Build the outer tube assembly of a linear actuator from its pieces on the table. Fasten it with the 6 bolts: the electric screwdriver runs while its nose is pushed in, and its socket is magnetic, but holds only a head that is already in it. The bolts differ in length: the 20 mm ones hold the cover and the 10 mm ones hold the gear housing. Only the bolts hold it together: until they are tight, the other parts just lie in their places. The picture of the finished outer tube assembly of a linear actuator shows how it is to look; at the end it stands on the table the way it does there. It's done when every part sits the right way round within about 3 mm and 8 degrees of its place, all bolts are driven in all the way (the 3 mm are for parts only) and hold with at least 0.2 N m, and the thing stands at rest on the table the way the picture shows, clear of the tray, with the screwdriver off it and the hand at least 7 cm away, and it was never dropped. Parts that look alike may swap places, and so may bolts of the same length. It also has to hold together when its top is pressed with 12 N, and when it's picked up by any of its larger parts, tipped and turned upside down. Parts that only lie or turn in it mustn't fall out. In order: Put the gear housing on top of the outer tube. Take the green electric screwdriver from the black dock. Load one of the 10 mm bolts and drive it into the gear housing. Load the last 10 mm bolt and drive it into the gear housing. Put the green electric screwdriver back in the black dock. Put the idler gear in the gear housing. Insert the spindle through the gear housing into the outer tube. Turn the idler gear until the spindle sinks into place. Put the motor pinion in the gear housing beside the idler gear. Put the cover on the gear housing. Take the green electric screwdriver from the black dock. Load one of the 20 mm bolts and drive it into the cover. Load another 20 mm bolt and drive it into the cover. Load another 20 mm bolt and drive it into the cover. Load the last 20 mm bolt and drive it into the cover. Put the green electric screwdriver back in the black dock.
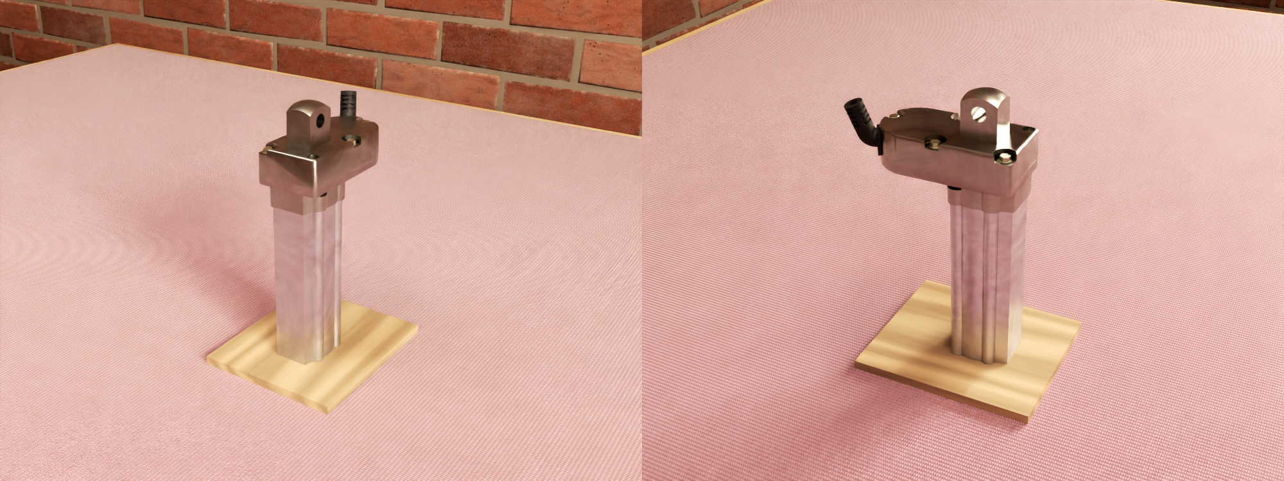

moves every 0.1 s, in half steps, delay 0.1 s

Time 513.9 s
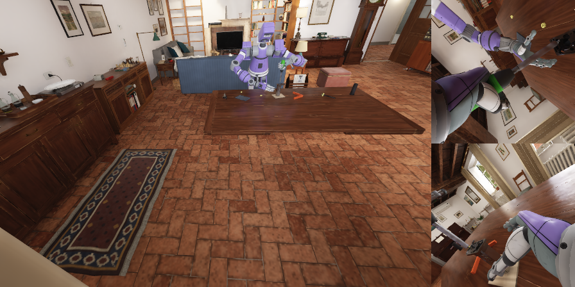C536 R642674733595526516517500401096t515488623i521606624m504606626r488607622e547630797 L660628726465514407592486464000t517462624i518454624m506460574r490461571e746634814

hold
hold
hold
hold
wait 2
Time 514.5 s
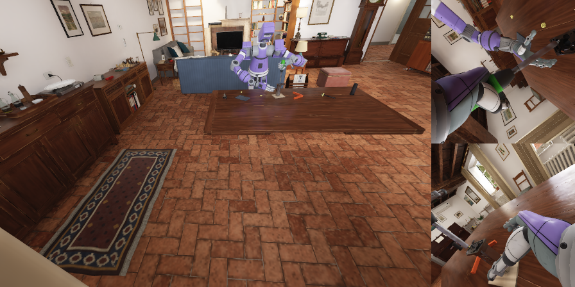C536 R642674733595526516517500401096t515488623i521606624m504606626r488607622e547630797 L660628726465514407592486464000t517462624i518454624m506460574r490461571e746634814

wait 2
R505500502t500508501i500496501m500496499r500496500
R518506505t500514501i500491501m500491499r500490500
R538512508499500498500t500515501i500488501m500489500r500489500
R559518511t500513500i500488500m500487500r500489500
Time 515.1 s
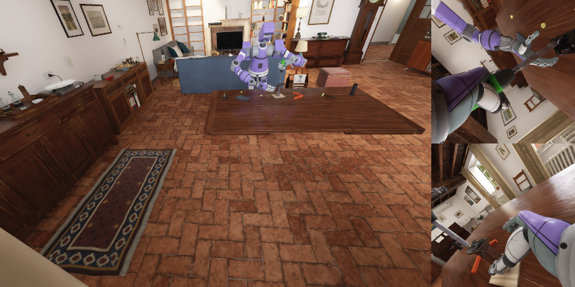C536 R645675734595526516517500401086t515498624i521599625m504600625r488600622e548631797 L660628726465514407592486464000t517462624i518454624m506460574r490461571e746634814

R569520513501502497500t500505500i500489500m500488500r500489500
R563516511t500504500i500495500m500495500r500491500
R549512509t500502500i499500500r500496500
R537510506t500507500i500499500m499500500r500498500
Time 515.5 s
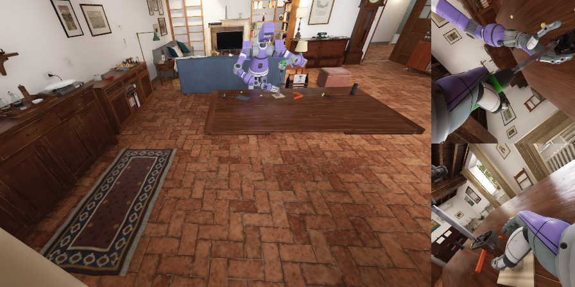C536 R658679736596525516516500401066t515507624i521587625m504588625r488587622e555639797 L660628726466514407592486464000t517462624i518454624m506460574r490461571e746634814

R525508505t500513500i500495500m500498500
R512504501t501518499i500491500m500495500
R504500500t500495500i500499500m500497500
R500500500m500499500
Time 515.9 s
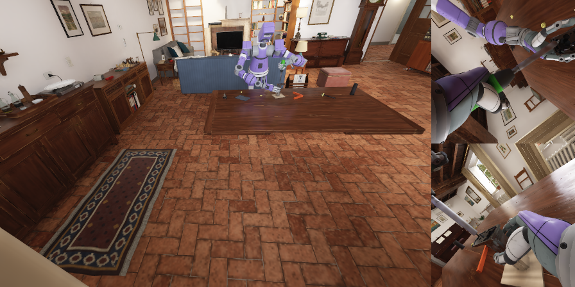C536 R663680737596525516516500401047t516521624i521582625m504585625r488587622e559642797 L660628726465514407592486464000t517462624i518454624m506460574r490461571e746634814

Rt499496500i500496500m500497500r500497500
Ri500495500m500495500r500496500
Rt500505500r500495500
Rt500502500i500497500m500495500r500495500
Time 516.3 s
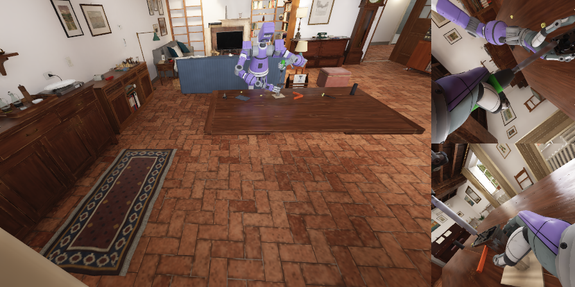C536 R663680737596525516516500401050t515515624i521579626m504581625r488584622e559642797 L660628726465514407592486464000t517462624i518454624m506460574r490461571e746634814

Rt500502500m500499500r500495500
Rt501508499i500495499m500498499
Rt501512498i500493499m500498499r500494500
Rt501516497i500491498m500495499r500494500
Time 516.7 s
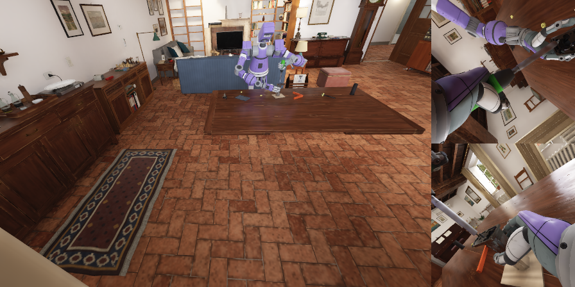C536 R663680737596525515516500401041t515520624i521575625m504578625r488578622e559642797 L660628726465514407592486464000t517462624i518454624m506460574r490461571e746634814

Rt501513498i500491499m500495500r500494500
Rt501512498i500492499m500495500r500495500
Ri500491499m500496500r500496500
Rt501513497i500490499m500496500r500497499
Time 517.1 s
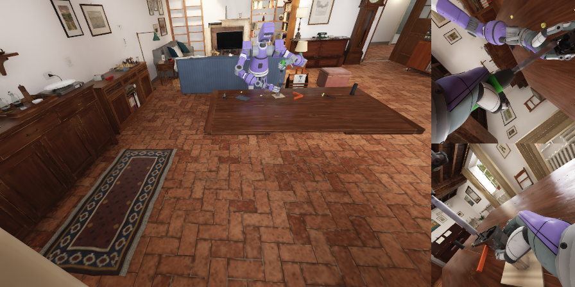C536 R662680737596525515516500401031t516526623i521571625m504573625r488572622e559643797 L660628726465514407592486464000t517462624i518454624m506460574r490461571e746634814

R500502500t501514496r500496499
R500504500t501515496i499490498m500496499
R501506502r500497499
R501508502
Rt500515496
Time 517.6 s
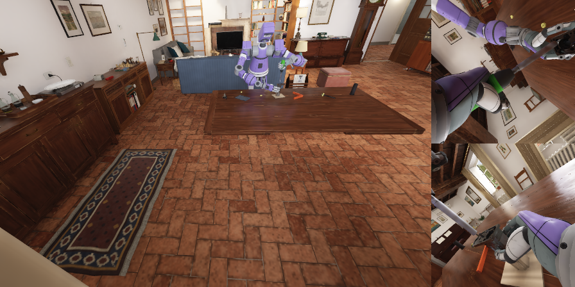C536 R662680737596524515516499401030t516526624i521570625m504571625r488571622e559643797 L660628727465514407592486464000t517462624i518454624m506460574r490461571e746634814

R500508500501500502500r500498500
hold
hold
hold
Rm500498500
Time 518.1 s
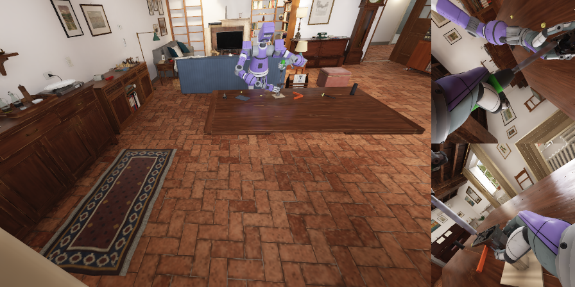C536 R662680737596524515516499401030t517526624i521570625m504571625r488571622e560643797 L660628727465514407592486464000t517462624i518454624m506460574r490461571e746634814

Rt499515496
hold
Rm500497499
hold
hold
hold
Rt498515496
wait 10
Rt497515496
hold
hold
hold
hold
hold
hold
Li505525486
hold
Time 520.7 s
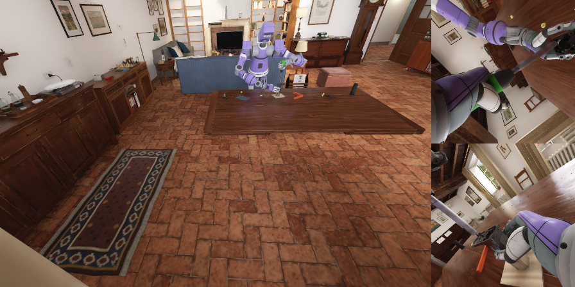C536 R662680737596524515516499401030t516526624i521570625m504571625r488571622e560643797 L660628727465514407592486464000t517462624i518454624m506460574r490461571e746634814

hold
Li505526485
hold
hold
hold
hold
hold
hold
Rt497515496
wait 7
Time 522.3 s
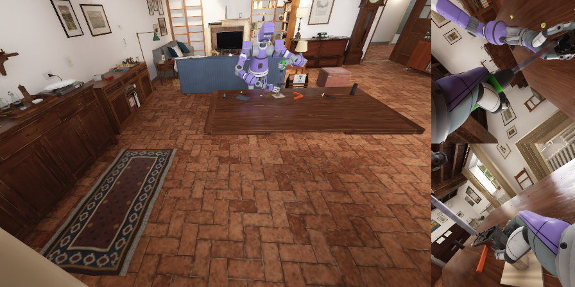C536 R662680737596524515516499401030t516526624i521570625m504571625r488571622e560643797 L660628727465514407592486464000t517461624i518454624m506460574r490461571e746634814

Rt496515496
hold
hold
hold
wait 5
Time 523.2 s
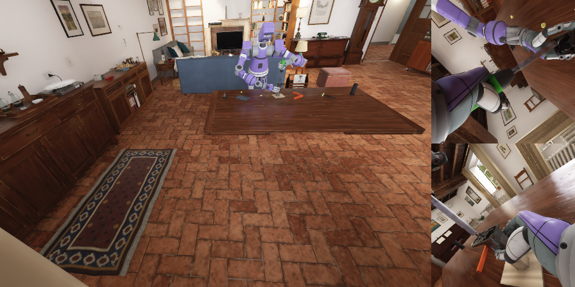C536 R662680737596524515516499401030t516526624i521570625m504571625r488571622e560643797 L660628727465514407592486464000t517461624i518454624m506460574r490461571e746634814

Ri500490498
hold
hold
Rm500498500
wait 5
Ri499490497
hold
Lt505472487
hold
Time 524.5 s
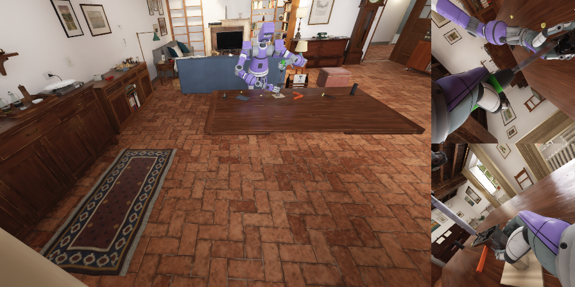C536 R663680737596524515516499401030t516526624i521570625m504571625r488571622e560643797 L660628727465514407592486464000t517461624i518454624m506460574r490461571e746634814

hold
hold
hold
Lt504472487
Rm500497499
hold
Rt497516496
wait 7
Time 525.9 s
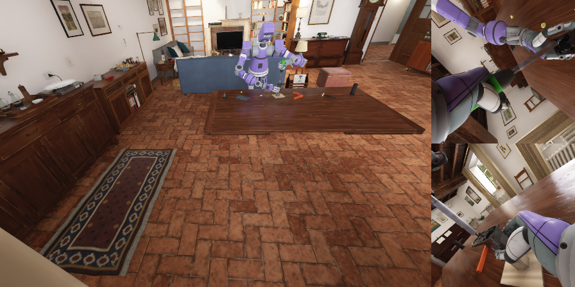C536 R663680737596524516516499401030t515526624i521570625m504571625r488571622e560643797 L660628727465514407592486464000t518461624i518454624m506460574r490461571e746634814

hold
hold
hold
hold
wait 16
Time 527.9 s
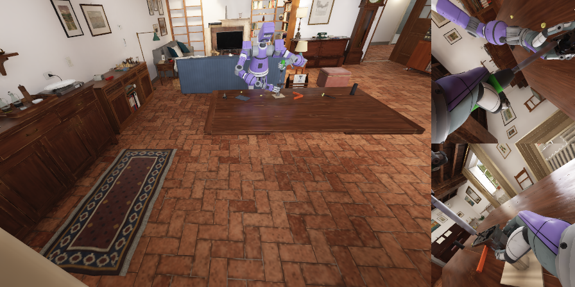C536 R663680737596524516516499401030t515526624i521570625m504571625r488571622e560643797 L660628727465514407592486464000t518461624i518454624m506460574r490461571e746634814

Rt498516495r500499500
hold
hold
hold
Rr501498500
hold
hold
hold
hold
Lt503472487
hold
hold
Rt498516496 Lt504472487
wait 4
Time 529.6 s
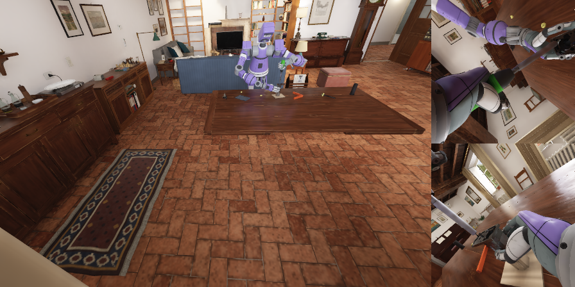C536 R663680737596524515516499401030t516526624i521570625m504571625r489572622e560643797 L660628727465514407592486464000t517461624i518454624m506460574r490461571e746634814

hold
Rr499498500
hold
hold
Rr500497499
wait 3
Rr500498500
Lt505472487
hold
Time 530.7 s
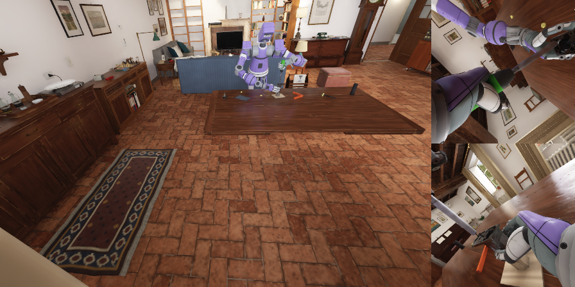C536 R663680737596524516516499401030t516526624i521570625m504571625r488571622e560643797 L660628727465514407592486464000t517461624i518454624m506460574r490461571e746634814

hold
hold
Rr501497499
hold
hold
Rr500498500 Lt504472487
hold
Ri499490498
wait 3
Rr500497499
hold
hold
Rr500498500
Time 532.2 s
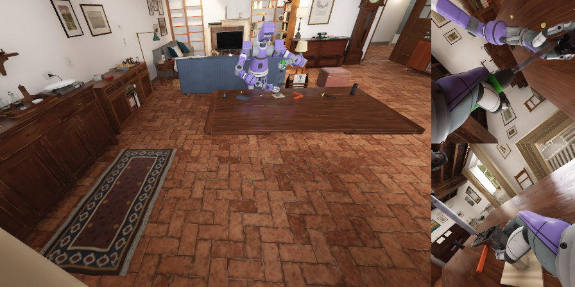C536 R663680737596524516516499401030t516526624i521570625m504571625r488571622e560643797 L660628727465514407592486464000t518461624i518454624m506460574r490461571e746634814

hold
hold
Rr500497499
hold
hold
Rr500498500
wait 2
Rr500497499
hold
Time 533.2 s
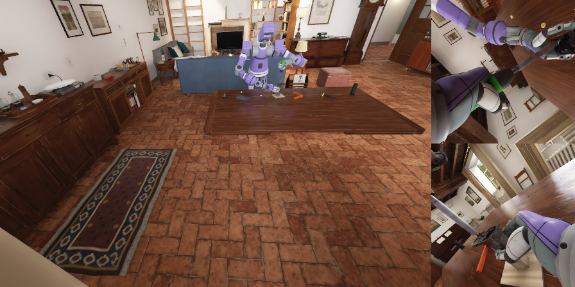C536 R663680737596524516516499401030t516526624i521570625m504571625r488571622e560643797 L660628727465514407592486464000t518461624i518454624m506460574r490461571e746634814

hold
hold
Rr501498500
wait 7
Rr500497499
hold
hold
Rr500498500
hold
hold
hold
Rr500497499
hold
hold
Rr500498500
hold
hold
hold
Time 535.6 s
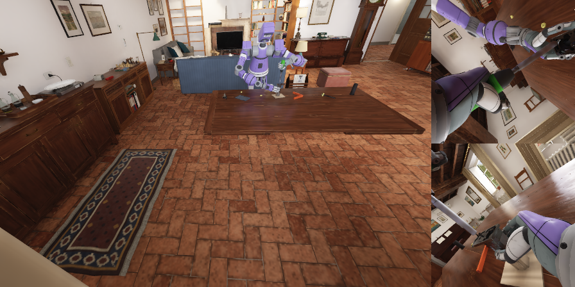C536 R663680737596524516516499401030t516526624i521570625m504571625r488571623e560643797 L660628727465514407592486464000t518461624i518454624m506460574r490461571e746634814

Rr500497499
hold
hold
Rr500498500
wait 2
Rr500497499
L502504499
L505514497
Rr500498500 L506522495
L503522496
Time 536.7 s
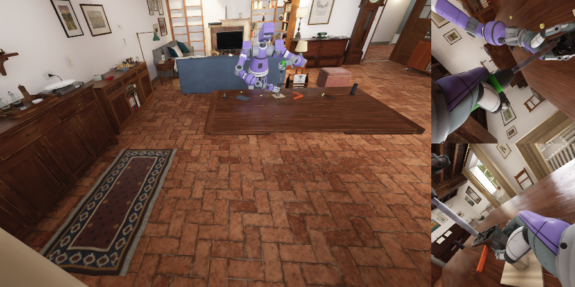C536 R663680737596524516516499401030t516526624i521570625m504571625r488571622e560643797 L660630726466514407592486464000t518461624i518454624m506460574r490461571e746635814

L501514497
Rr500497499
hold
L500500500
Rr500498500
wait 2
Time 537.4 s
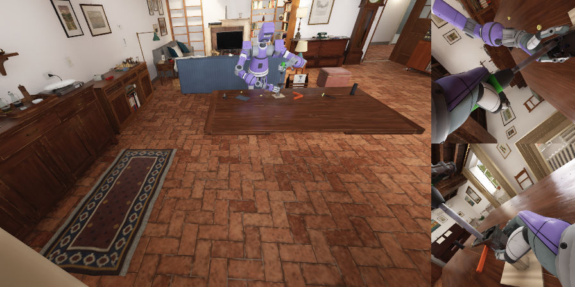C536 R663680737596524516516499401030t516526624i521570625m504571625r488571622e560643797 L660632726465514407592486464000t518461624i518454624m506460574r490461571e746636815

Rr500497499
hold
hold
hold
Rr500498500
hold
hold
Rr501497499
hold
hold
Rr500498500
hold
Ri500490498
hold
Rr500497499
hold
hold
Rr500498500
hold
hold
Rr500497499
Lt503472487
hold
Rr500498500
Lt504472487
hold
Rr500497499
hold
hold
hold
Rr500498500
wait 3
Rr501497499
hold
Lt505472487
Rr500498500
hold
hold
Rr500497499
hold
hold
Rr500498500
hold
hold
Rr500497499
hold
hold
Rr500498500
hold
hold
Rr500497499
L500500500
L500504500
Rr500498500 L500506500
L500506500
L500504500t504472487
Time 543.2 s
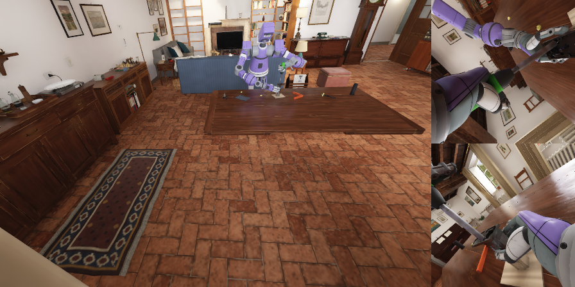C536 R663680737596524516516499401030t516526624i521570625m504571625r488571622e560643797 L660633726465514407592486464000t518461624i518454624m506460574r490461571e746637815

Rr500497499
L502502499
L502504499
hold
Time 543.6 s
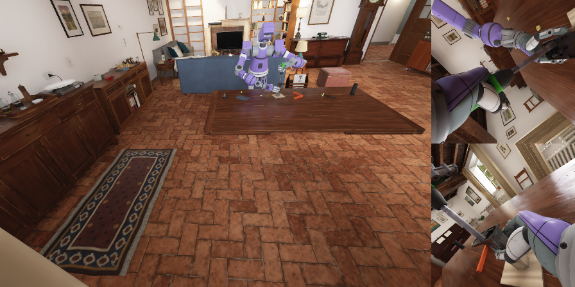C536 R663680737596524515516499401030t516526624i521570625m504571625r488571622e560643797 L660634726465514407592486464000t518461624i518454624m506460574r490461571e746637815

Rr501498500 L500502500
L500502500
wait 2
R500500500500500500500 L500500500
hold
Rr500497499
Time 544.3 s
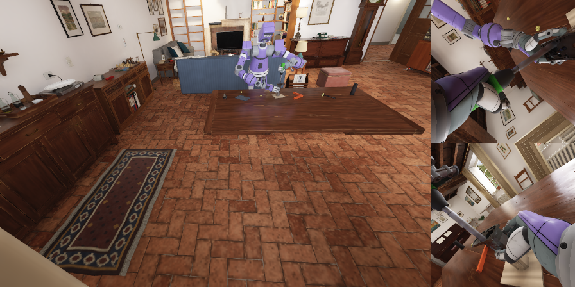C536 R662680737596524515516499401030t515526624i521570625m504571625r488572623e560643797 L660634726465514407592486464000t518461624i518454624m506460574r490461571e746637815

hold
hold
Rt499516495r500498500
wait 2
Rr500497499
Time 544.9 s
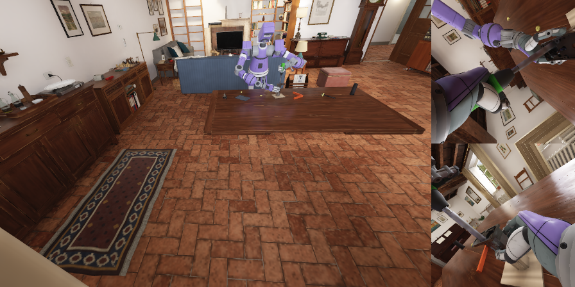C536 R663680737596524515516499401030t515526624i521570625m504571625r488572623e559643797 L660634726465514407592486464000t518461624i518454624m506460574r490461571e746637815

hold
hold
hold
Rr500498500
hold
hold
Rr500497499
hold
hold
Rr500498500
Rt500516496
hold
Rr500497499
hold
Ri499489497
Rr500498500
hold
hold
Rr500497499
hold
hold
Rr500498500
hold
hold
Rr500497499
Rm501498500
hold
hold
Rr500498500
hold
hold
Rr501497499
hold
hold
Rr500498500
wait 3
Rr500497499
hold
hold
Rr500498500
Rm499497499
Ri500490498
Rr500497499
hold
hold
Rr500498500
hold
hold
Rr500497499
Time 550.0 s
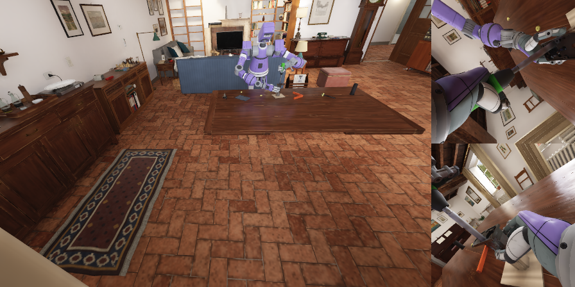C536 R663680737596524515516499401030t515526624i521570625m504571625r488571622e560643797 L660634726465514407592486464000t518461624i518454624m506460574r490461571e746637815

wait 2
L500504500
Rr501498500 L500508500
L502512499
hold
L500508500
Rr500497499
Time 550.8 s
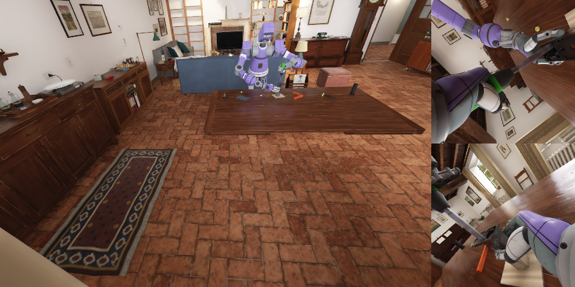C536 R662680737596524515516499401030t516526624i521571625m504572625r488572623e560643797 L661635726466514407592486464000t517461624i518454624m506460574r490461571e746637816

hold
L500508500
hold
Rr500498500
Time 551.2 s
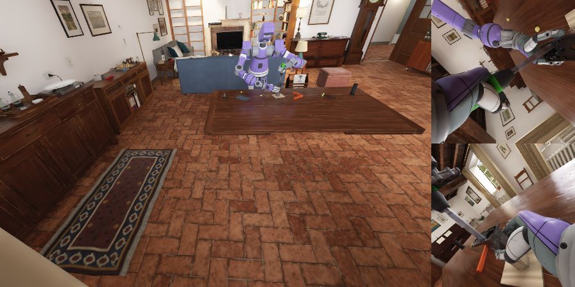C536 R663680737596524515516499401030t516526624i521571625m504572625r488572622e560643797 L661635726466515407592486464000t517461624i518454624m506460574r490461571e746637816

L500508500
L500510500
Rr500497499
hold
